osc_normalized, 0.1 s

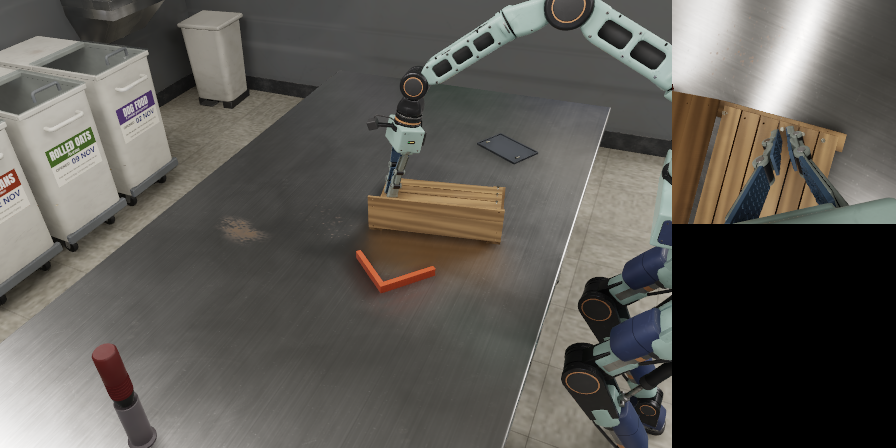R 690 85 41, 16 15 -98, 67 -75 -1, 11. Base. Camera 193 1237 859, 41 -70 -59, -88 -46 -6

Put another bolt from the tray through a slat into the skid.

[-0.003, -0.012, 0.023, 0.000, 0.000, 0.000, 0.84, 0.000, 0.000, 0.000]
